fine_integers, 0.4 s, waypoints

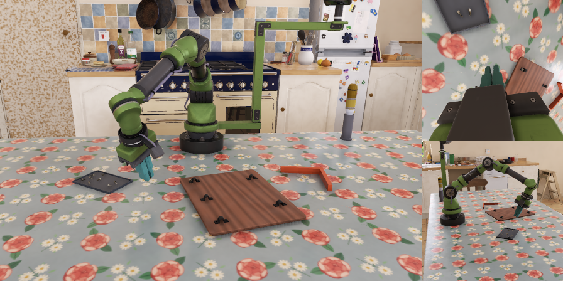R 406 -174 68, -39 13 -91, -69 62 38, 6. Camera 1259 -83 433, -95 9 -31, 9 100 1
40551,-17382,6774,11822,-25439,-4197,618

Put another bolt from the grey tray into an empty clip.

44536,-9655,6812,21035,-23269,-4313,18
